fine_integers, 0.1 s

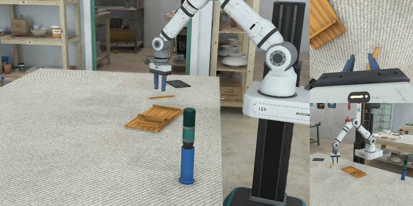R -19 -564 830, 1 0 -100, -43 -90 0, 40. Base. Camera 1741 105 1335, -89 -35 -30, -37 93 1
-1936,-56403,83000,-30646,6848,-157,4043,0,0,0

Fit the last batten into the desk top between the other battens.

-6133,-57679,82281,-29556,10667,-24,4043,13,-1,1
